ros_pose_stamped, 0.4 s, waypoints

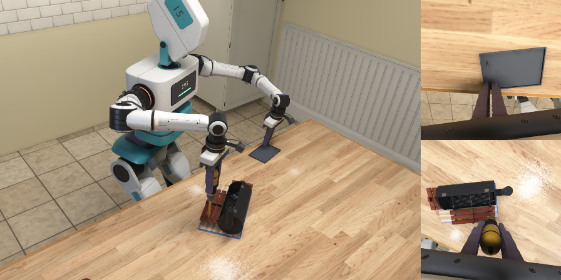R 483 -352 196, -1 0 -100, 0 -100 0, 36. L 463 278 21, -17 3 -99, -14 -99 0, 6. Base. Camera 935 -1310 1094, -37 75 -55, 88 48 6
right_pose: {position: {x: 0.4827, y: -0.3516, z: 0.1959}, orientation: {x: 1.000, y: 0.000, z: -0.003, w: 0.001}}
right_gripper: {position: 0.0358}
left_pose: {position: {x: 0.4627, y: 0.2778, z: 0.0207}, orientation: {x: -0.994, y: 0.069, z: 0.086, w: 0.007}}
left_gripper: {position: 0.0059}
base: {forward: 0.0000, left: 0.0000, turn_left: 0.000}

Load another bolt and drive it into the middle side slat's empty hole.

right_pose: {position: {x: 0.4827, y: -0.3516, z: 0.1971}, orientation: {x: 1.000, y: 0.000, z: 0.000, w: 0.001}}
right_gripper: {position: 0.0260}
left_pose: {position: {x: 0.4622, y: 0.2734, z: 0.0195}, orientation: {x: -0.994, y: 0.070, z: 0.087, w: 0.005}}
left_gripper: {position: 0.0076}
base: {forward: 0.0000, left: -0.0001, turn_left: 0.000}
